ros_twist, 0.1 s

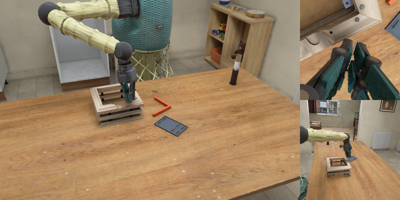R 724 -455 151, 22 3 -97, 74 65 19, 6. Base. Camera 1705 -862 816, -74 39 -54, 46 89 1

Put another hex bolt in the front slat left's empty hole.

twist: {linear: {x: -0.117, y: -0.128, z: 0.010}, angular: {x: -0.69, y: -0.44, z: 0.23}}
gripper: {position: 0.005}
cmd_vel: {linear: {x: 0.000, y: 0.000}, angular: {z: 0.00}}
